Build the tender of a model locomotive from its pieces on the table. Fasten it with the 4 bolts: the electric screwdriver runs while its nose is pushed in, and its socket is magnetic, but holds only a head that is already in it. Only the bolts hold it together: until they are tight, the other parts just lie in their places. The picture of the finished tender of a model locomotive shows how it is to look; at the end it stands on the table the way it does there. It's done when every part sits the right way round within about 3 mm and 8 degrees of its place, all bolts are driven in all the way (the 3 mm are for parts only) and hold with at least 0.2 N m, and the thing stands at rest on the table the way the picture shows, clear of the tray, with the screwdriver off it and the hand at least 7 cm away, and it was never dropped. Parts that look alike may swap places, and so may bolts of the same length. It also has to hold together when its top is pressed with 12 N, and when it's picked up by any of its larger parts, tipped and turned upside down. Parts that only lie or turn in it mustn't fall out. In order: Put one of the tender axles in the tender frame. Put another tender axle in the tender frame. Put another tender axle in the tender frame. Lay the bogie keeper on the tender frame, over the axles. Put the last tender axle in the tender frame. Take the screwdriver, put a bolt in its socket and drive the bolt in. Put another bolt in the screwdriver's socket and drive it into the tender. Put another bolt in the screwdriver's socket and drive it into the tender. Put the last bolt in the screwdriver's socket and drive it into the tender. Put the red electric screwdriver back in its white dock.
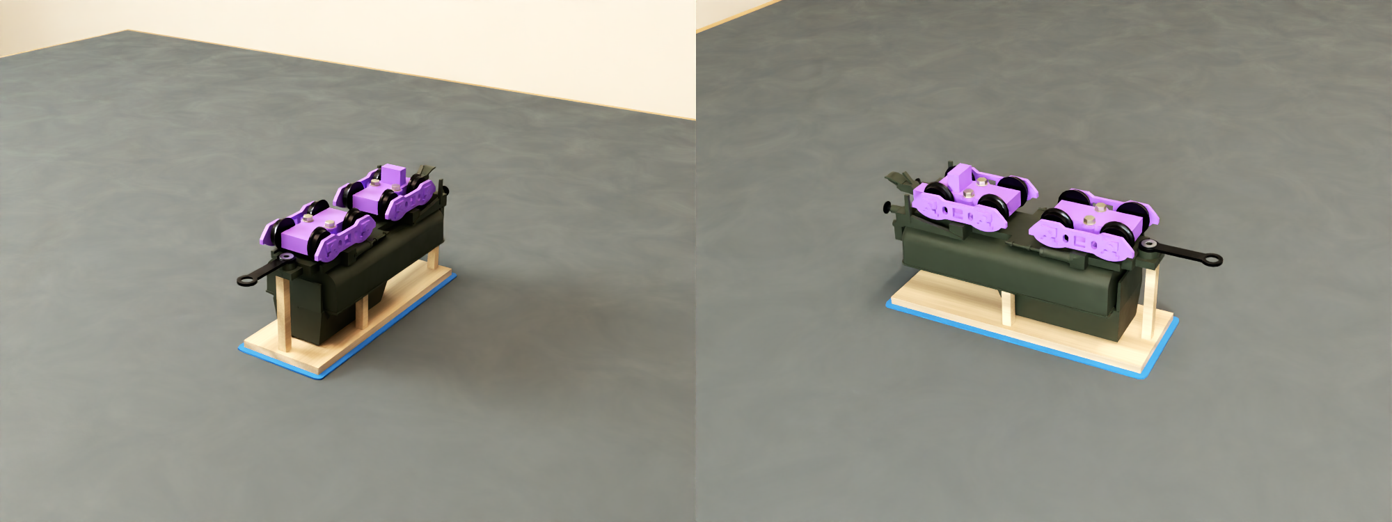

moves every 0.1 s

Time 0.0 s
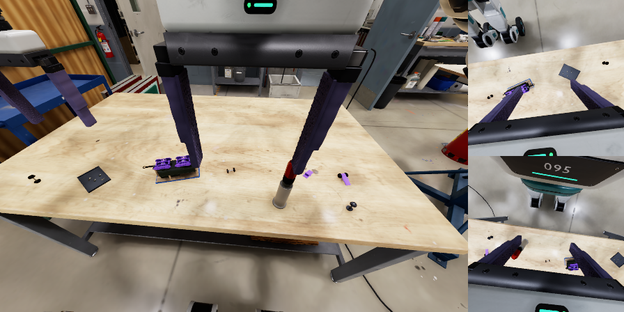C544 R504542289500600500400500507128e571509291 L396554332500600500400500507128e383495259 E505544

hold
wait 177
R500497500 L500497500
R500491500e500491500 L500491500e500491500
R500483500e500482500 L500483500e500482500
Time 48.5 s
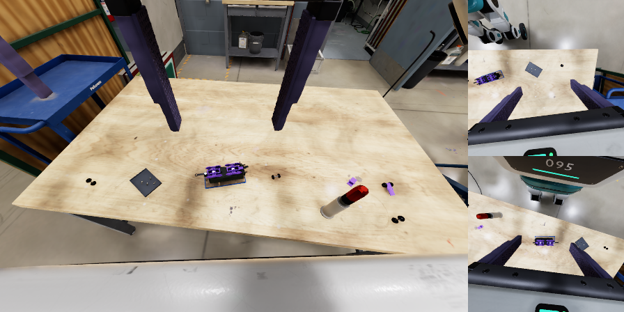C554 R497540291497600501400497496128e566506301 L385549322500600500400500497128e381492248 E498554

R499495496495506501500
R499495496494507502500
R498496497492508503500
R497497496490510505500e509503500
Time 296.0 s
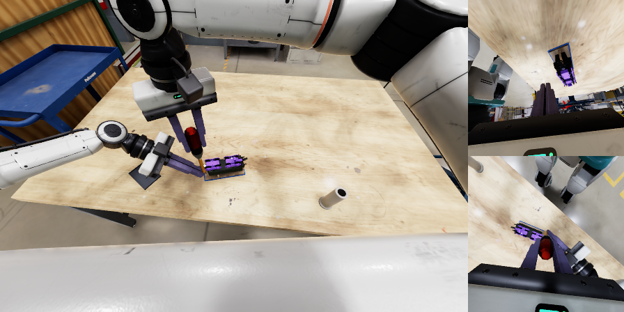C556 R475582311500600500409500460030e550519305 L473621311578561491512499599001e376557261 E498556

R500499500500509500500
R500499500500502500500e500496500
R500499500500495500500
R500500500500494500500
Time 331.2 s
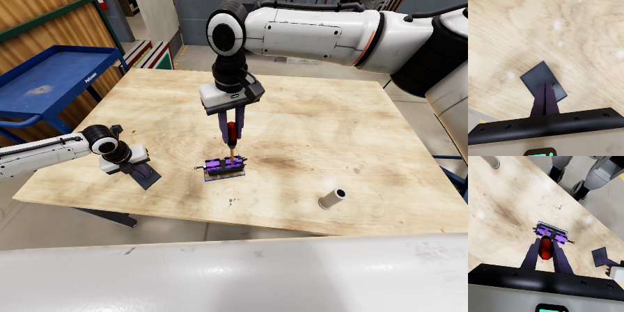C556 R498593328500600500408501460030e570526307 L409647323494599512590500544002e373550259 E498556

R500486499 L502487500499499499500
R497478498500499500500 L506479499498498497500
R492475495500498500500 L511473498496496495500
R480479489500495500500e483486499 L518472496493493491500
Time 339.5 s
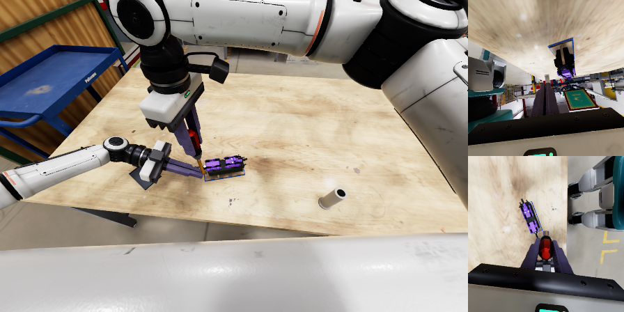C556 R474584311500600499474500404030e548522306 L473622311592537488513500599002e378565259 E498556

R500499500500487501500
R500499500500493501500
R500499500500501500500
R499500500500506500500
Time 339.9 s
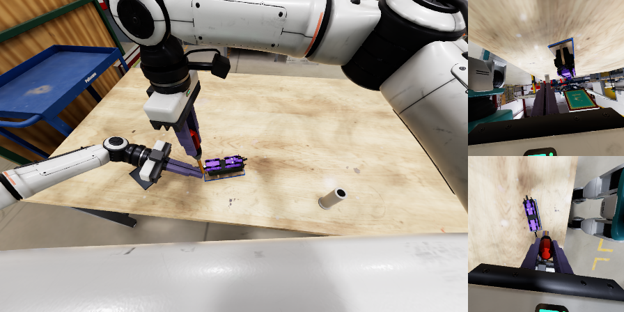C556 R474584311500600499484500401030e548523306 L473622311592537488513500599001e378565259 E498556

R500500500500506501500
R500501500
hold
hold
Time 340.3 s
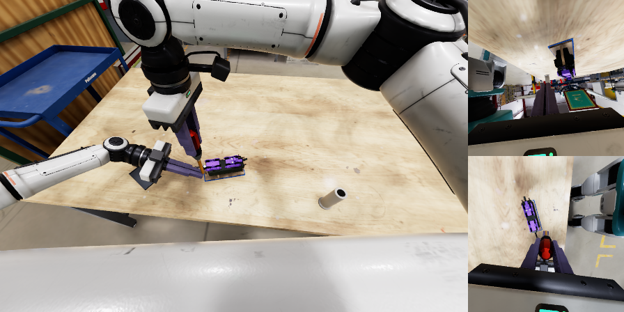C556 R474584311500600499479499402030e548523306 L473622311592537488513500599001e378565259 E498556

hold
hold
hold
hold
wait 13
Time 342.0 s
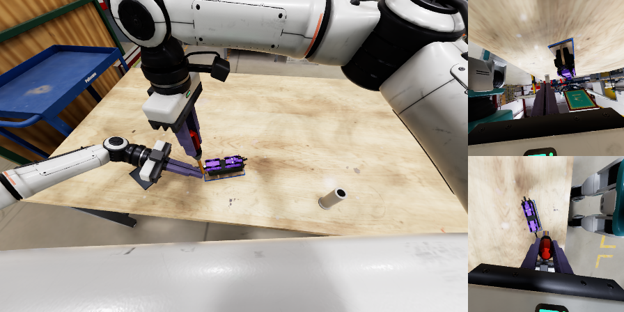C556 R474584311500600499479499402030e548523306 L473622311592537488513500599001e378565259 E498556

hold
hold
hold
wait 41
L500500500500500500514
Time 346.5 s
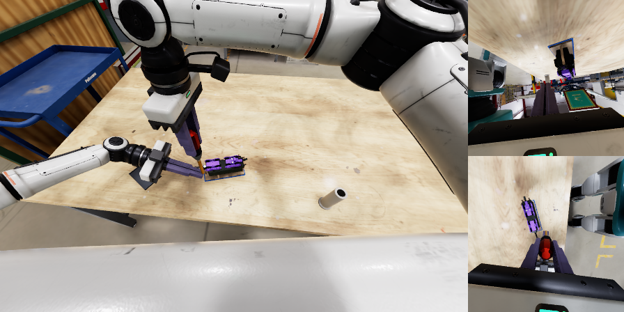C556 R474584311500600499479499402030e548523306 L473622311592537488513500599001e378565259 E498556

L500500500500500500508
hold
hold
hold
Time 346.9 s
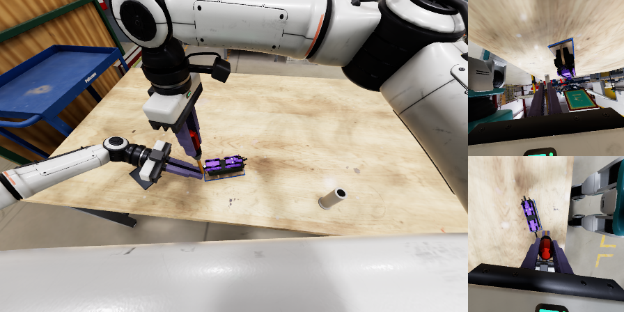C556 R473584311499600500479499402030e549523306 L473622311592537488513500599009e378565259 E498556

hold
L499500500
L494499500
R501499501500500499500 L487497501500499500513
R502499506 L480495503499498502500
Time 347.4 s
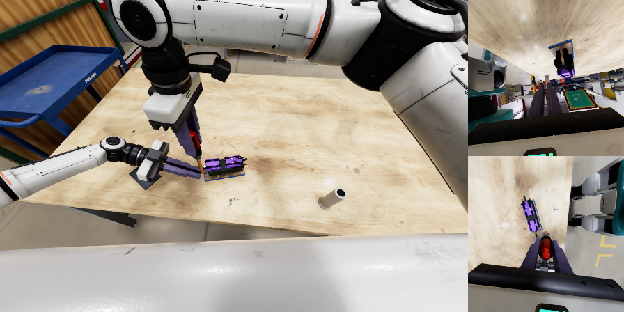C556 R474584311500600499479499402030e548523306 L471621312592537489512500599009e377565258 E498556

R504500512 L476494504498497504500
R508501522 L476494506497495507500
R510502529 L478496506496492510500
R510503530 L479497507495490512500
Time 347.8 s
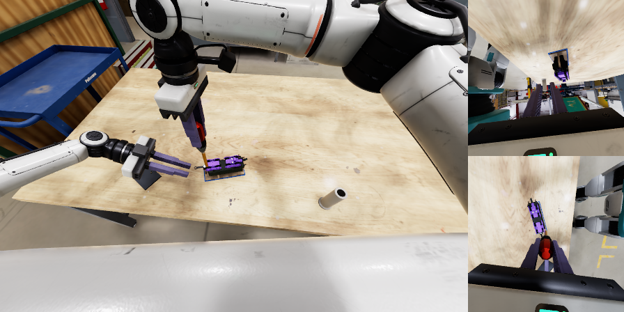C556 R476585320500600499479499402030e550524306 L460619314589546494504505600022e373559254 E498556

R509506525e504501501 L479497506494490513500e490477491
R506510517 L479497506495490513500
R503512510 L479497506495490514500
R501509504 L479497505494490514500
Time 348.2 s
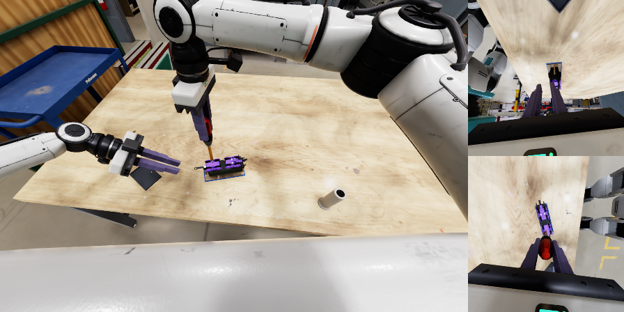C556 R479590328500600499479499402030e551527307 L451619316578563503486512598022e369551250 E498556

R500505501 L479495505495489513500
L479496504495489513500
L479498504494490513500
L479501505494490513500
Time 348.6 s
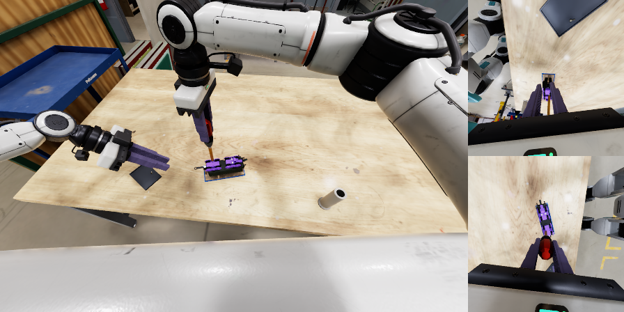C556 R479591329500600499479500402030e551528307 L443617318565575509470515594022e367545247 E498556

L480505505494490513500
L480511505494490514500
L480515505495490514500
L480517506495490513500
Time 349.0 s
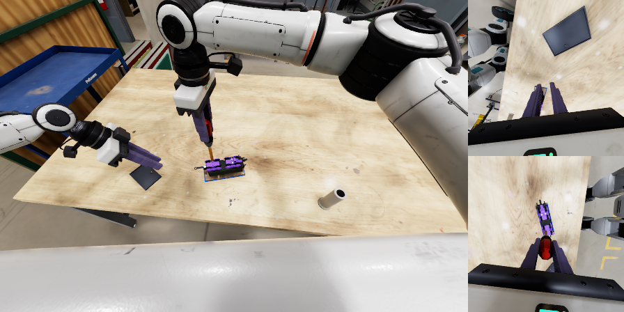C556 R479591328500600499479500402030e551528307 L433621321545589510451515586022e368544250 E498556

L480517506495489513500
L480516506495489514500
L480516505494490514500e507498516
L480516505494490513500
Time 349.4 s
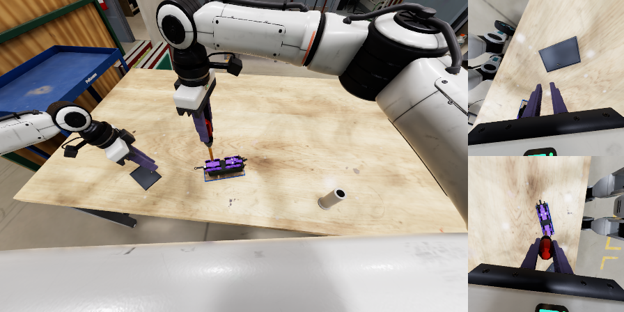C556 R479592328500600499479500402030e551528307 L424629323525597507435511575022e370545255 E498556

L480515505495490513500
L481516504495490514500
L482516504496490512500
L486517503497493509500
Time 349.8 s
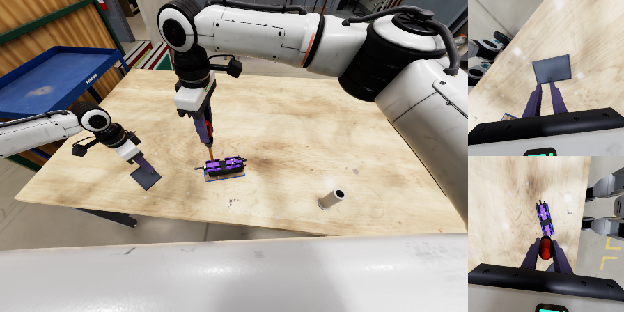C556 R479592328500600499479499402030e551528307 L415636325506600502423503564022e374546263 E498556

L490518501498496506500
L496514501499498503500
L498509501
L500504500
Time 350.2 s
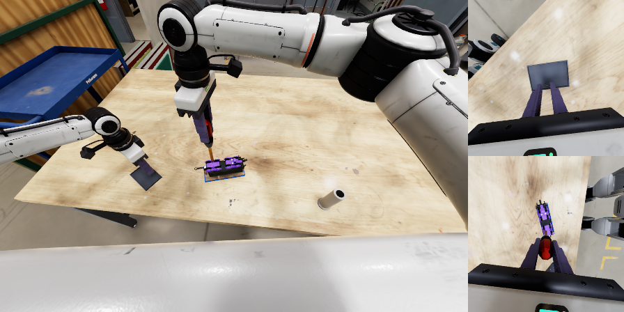C556 R479592328500600499479499402030e551528307 L413643325500600500420500561022e376549265 E498556

hold
hold
L500500500
hold
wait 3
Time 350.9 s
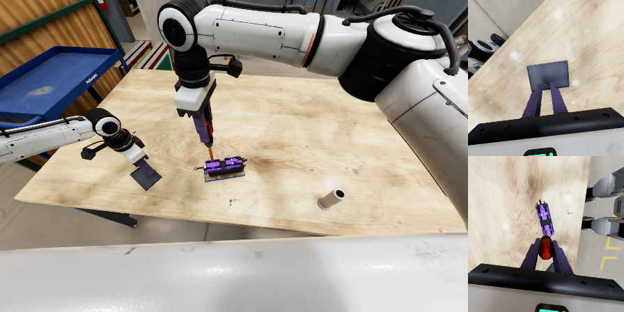C556 R479592328500600499479499402030e551528307 L413643325500600500421500561022e376549265 E498556

hold
hold
hold
hold
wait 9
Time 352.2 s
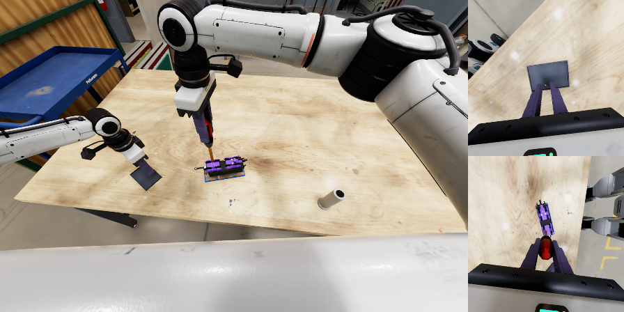C556 R479592328500600499479499402030e551528307 L413643325500600500421500561022e376549265 E498556

hold
hold
hold
hold
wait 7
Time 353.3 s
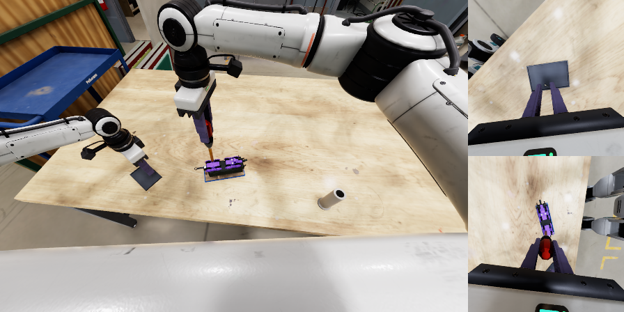C556 R479592328500600499479499402030e551528307 L413643325500600500421500561022e376549265 E498556

hold
hold
hold
hold
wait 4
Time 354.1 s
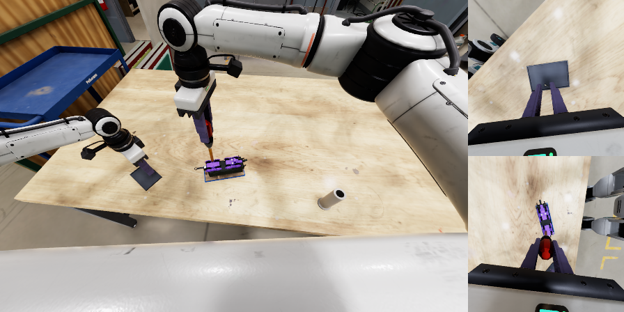C556 R479592328500600499479499402030e551528307 L413643325500600500421500561022e376549265 E498556

hold
hold
hold
hold
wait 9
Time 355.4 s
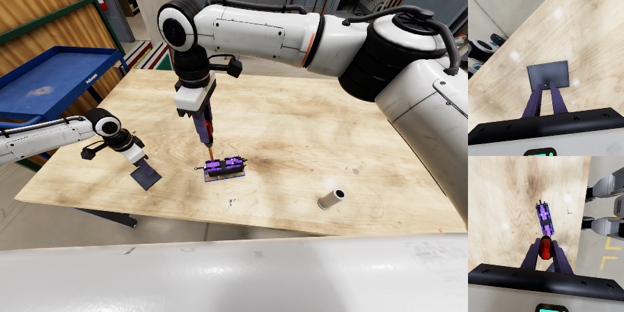C556 R479592328500600499479499402030e551528307 L413643325500600500421500561022e376549265 E498556

hold
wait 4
R500500500 L500501500
L500504500
R500502500 L499507500
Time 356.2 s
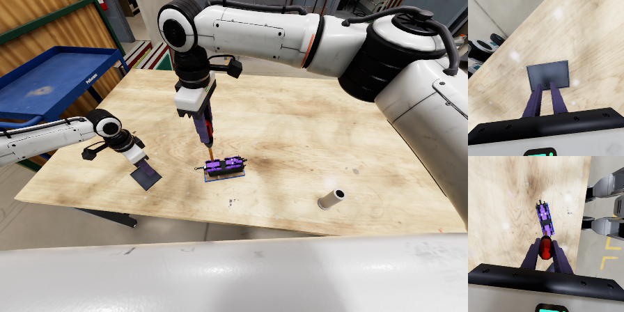C556 R479593328500600499479499402030e551528307 L413644325500600500421500561022e376549265 E498556

R499503500 L499510499
R499503500 L500511499
R500503500 L501510500
R500503500 L500506501
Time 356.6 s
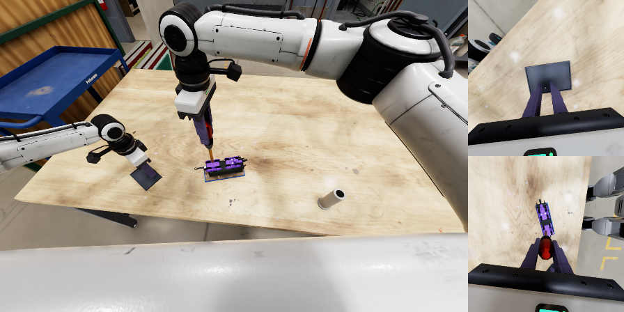C556 R479594328500600499479499402030e551529307 L413648325500600500421500561022e377551266 E498556

L500504500
R500500500
hold
L500500500500500500487
hold
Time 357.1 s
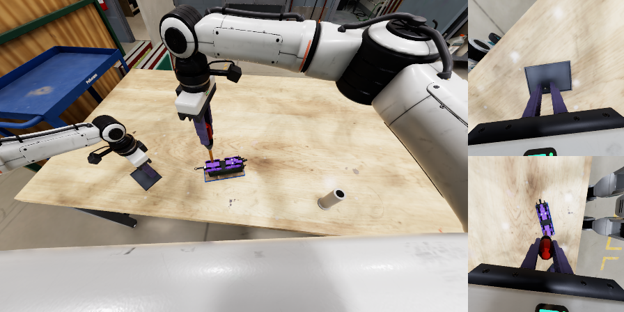C556 R479595328500600499479499402030e551529307 L413649325500600500421500561022e377551266 E498556

hold
hold
hold
hold
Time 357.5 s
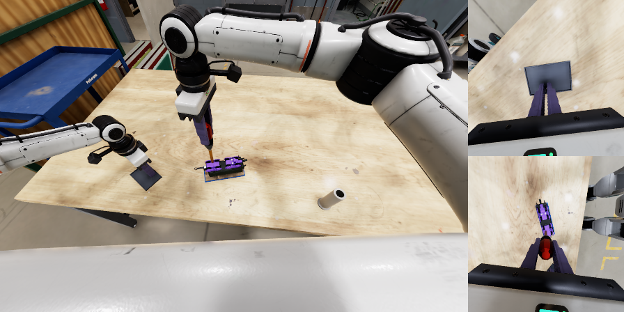C556 R479595328500600499479499402030e551529307 L413649325500600500421500561007e377551266 E498556

hold
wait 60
L500500500500500500503
R500500501 L500500500500500500503
L500500500500500500503
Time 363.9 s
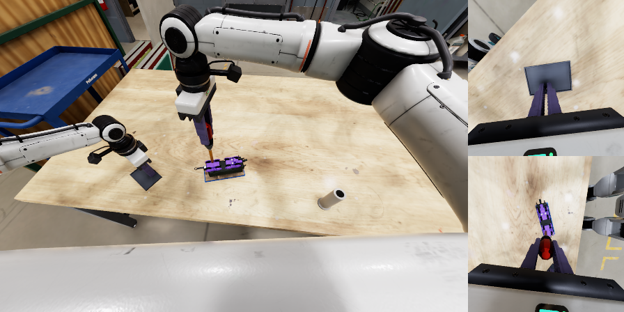C556 R479595329500600499479499402030e551530307 L413649325500600500421500561007e377551266 E498556

L500500500500500500503
R498500498 L500500500500500500496
R499500498
R502500498
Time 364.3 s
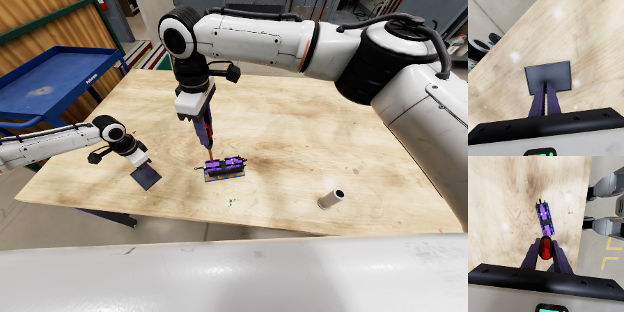C556 R478595328501600500479500402030e550529307 L413649325500600500421500561006e377551266 E498556

R503500500
R501500503 L500500500500500500497
R500500502
R500500500
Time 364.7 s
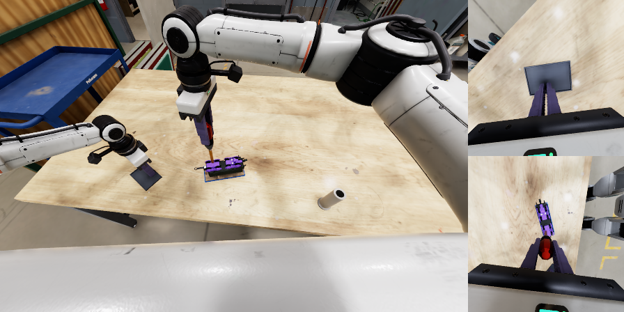C556 R479595329500600499479499402030e551530307 L413649325500600500421500561006e377551266 E498556

R500501499 L500499500
R500502500 L500498500
R500504500 L500497500500498500500
R500506500 L500497500500496500500
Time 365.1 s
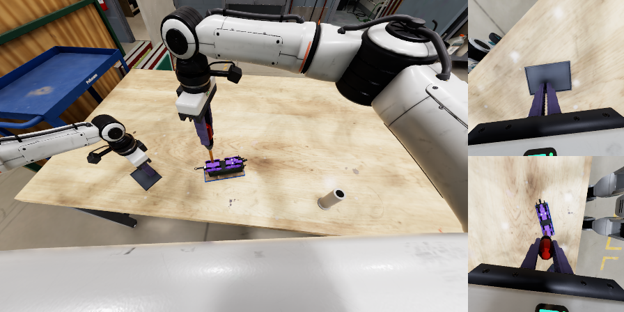C556 R479596329500600499479499402030e551530307 L413648325500600500420500560006e377551266 E498556

R500506500 L500497500500491500500
R500506500 L499498500500486500500
L498500499500483500500
R500505500 L498500499500482500500
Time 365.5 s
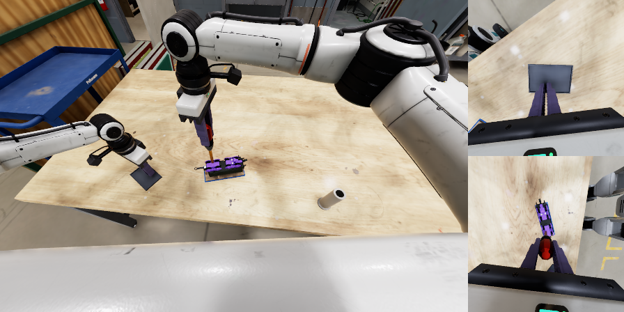C556 R479596329500600499479499402030e551530307 L412647325500600500410500544006e377551266 E498556

L499500499500482500500
R500505500 L499500499500482500500
L499501498500482500500
R500505500 L498501498500482500500
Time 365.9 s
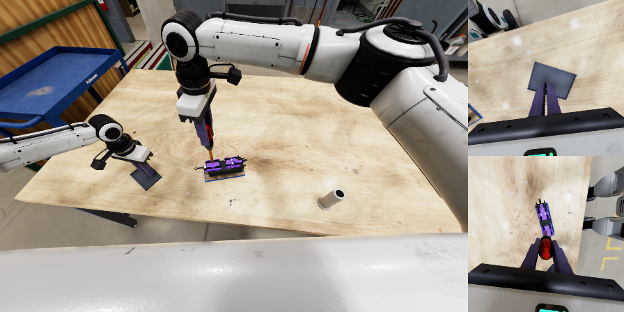C556 R479596329500600499479499402030e551530307 L412647324500600501402500517006e376552265 E498556

L498500499500482500500
R500505500 L499500499500482500500
L499501499499481500500e499498500
R500505500 L498500499499481500500
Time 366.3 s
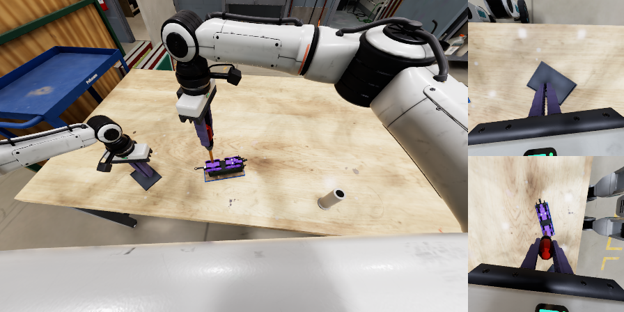C556 R479596329500600500479500402030e551530307 L411647324500600500401500489006e376552264 E498556

R500505500 L498499499500482500500
L499500499500482499500
R500506500 L499501499500482500500
L499500499500482500500
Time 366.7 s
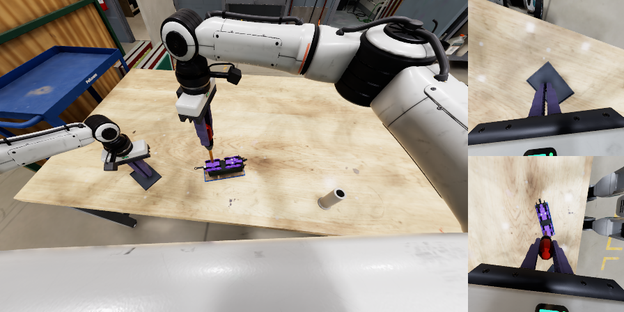C556 R479596329500600500479500402030e551530307 L410647323500600500407500462006e375552263 E498556

L499500499500482500500
L498501500500481500500
L498501500500481500500
L497500500500482500500
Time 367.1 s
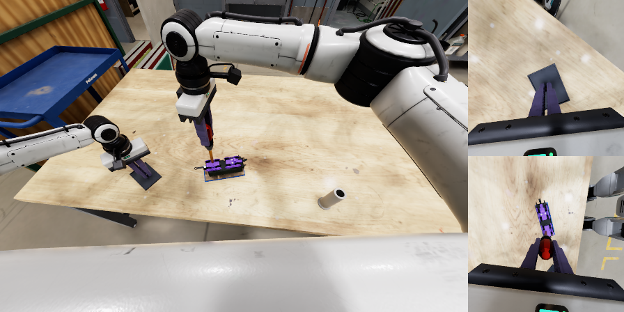C556 R479596329500600499479500402030e550530307 L410647323500600500420500440006e375552262 E498556

L498500499500482500500
L499501499500482500500e499497499
R500506500 L499501499500482500500
L499500499500482500500
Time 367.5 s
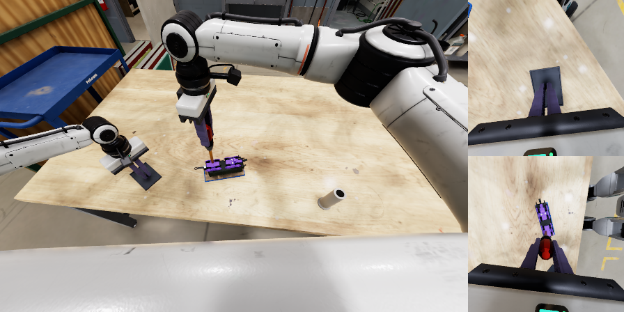C556 R479596329500600500479500402030e551531307 L409647322500600500439500421006e374552262 E498556

L499501499500484500500
L499502499500486500500
L499503499500490500500
L500503500500495500507
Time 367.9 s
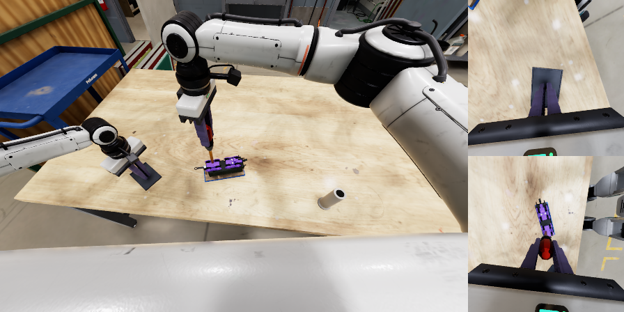C556 R479597329500600500479500402030e550531307 L409648322499600500460500408006e374552261 E498556

R500506499 L500503500
hold
L500501501
L500501501
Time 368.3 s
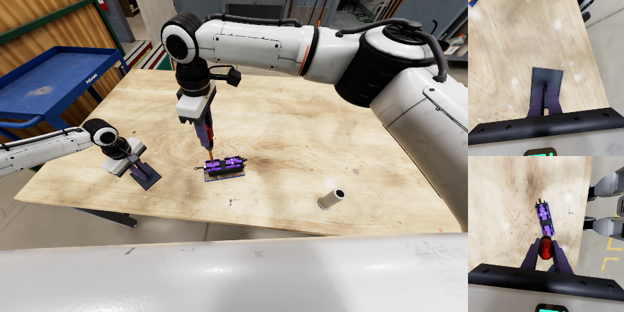C556 R479597328500600500479500402030e551531307 L409648322499600500462500408013e374553261 E498556

R500505500
hold
hold
hold
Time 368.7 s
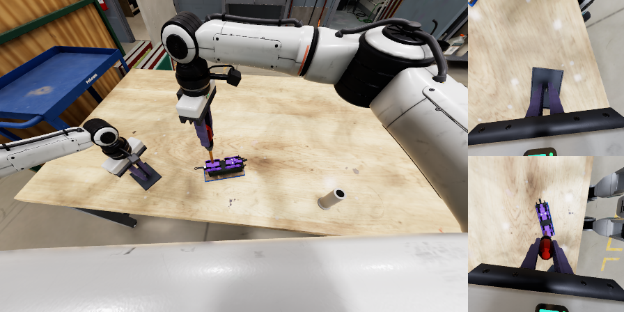C556 R479597328500600500479500402030e551531307 L409649322499600500462500408013e374553261 E498556

hold
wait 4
L500499500
L499496501
L499493501500499501496
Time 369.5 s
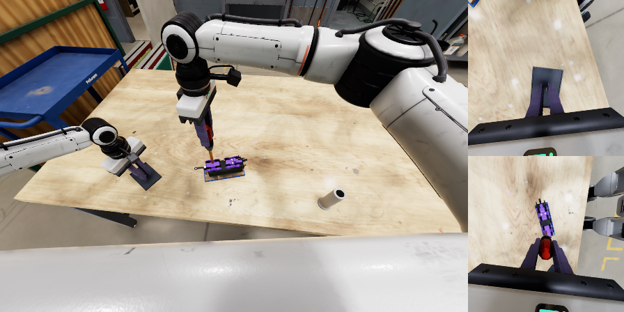C556 R479597328500600500479500402030e551531307 L409648322499600501462500408013e374553261 E498556

L496490502501500503500
L492488504503500507500
L490490504504500508506
L492493504503501507500
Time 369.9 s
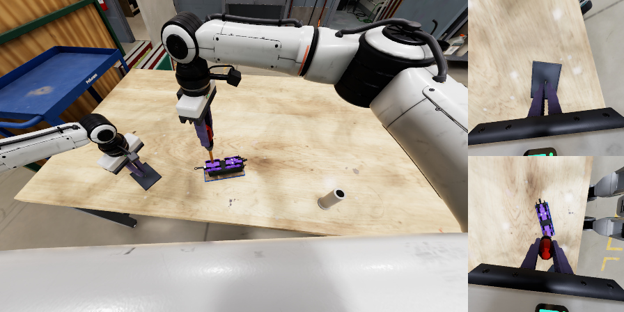C556 R479597328500600500479500402030e551531307 L405643323490599505462501408008e373551261 E498556

L495497503502501505500
hold
hold
hold
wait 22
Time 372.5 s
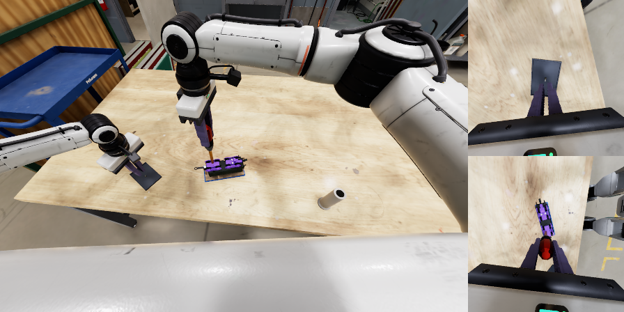C556 R479597328500600500479500402030e551531307 L405642324487599506461501408009e374551261 E498556

hold
hold
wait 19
R500503500 L500501500499501500500
R500501500 L500503500499504500500
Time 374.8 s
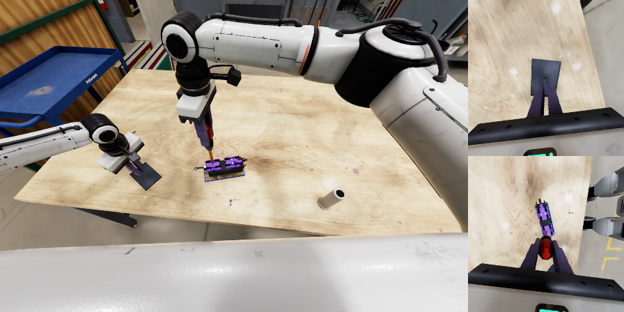C556 R479596328500600500479500402030e551531307 L405642324487599506460500408009e374551261 E498556

R500498500 L500505501500508500500
R500496500 L500507501500511500500
R500495500 L500508501500511500500
R500493500 L500509501500510500500
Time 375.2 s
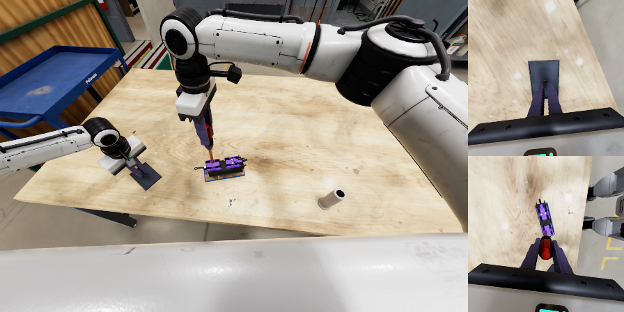C556 R479595328500600499479499402030e551530307 L405646324488599507446500416009e374551261 E498556

L501508500500507500500
L502506500
L501505500500501500500
L500504500
